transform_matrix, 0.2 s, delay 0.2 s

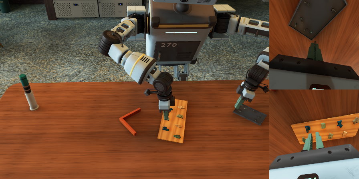R 548 -108 79, 0 15 -99, -98 19 2, 12. L 462 283 55, 4 -23 -97, 96 -26 10, 2. Base. Camera 1353 -278 893, -78 1 -63, 2 100 0
right matrix: -0.190 -0.982 0.005 0.548 -0.971 0.189 0.147 -0.108 -0.145 0.023 -0.989 0.079; gripper: 0.012
left matrix: 0.281 0.959 0.042 0.462 0.937 -0.265 -0.228 0.283 -0.207 0.103 -0.973 0.055; gripper: 0.002
base: 0.000 0.000 0.000

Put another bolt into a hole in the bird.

right matrix: -0.163 -0.987 0.005 0.536 -0.963 0.160 0.217 -0.101 -0.215 0.031 -0.976 0.083
left matrix: 0.677 0.735 0.040 0.464 0.709 -0.637 -0.302 0.247 -0.197 0.233 -0.952 0.057; gripper: 0.000
